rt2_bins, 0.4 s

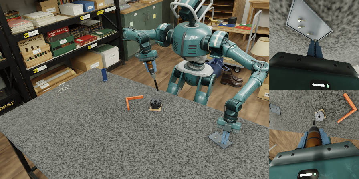R 468 -43 1059, -5 25 -97, 20 -95 -25, 38. L 541 474 795, 37 5 -93, -14 99 -1, 3. Base. Camera 1412 636 1671, -63 -56 -54, -63 78 -7

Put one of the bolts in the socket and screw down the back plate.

0 128 128 128 128 128 128 255 117 84 170 77 139 172 255 128 128 128
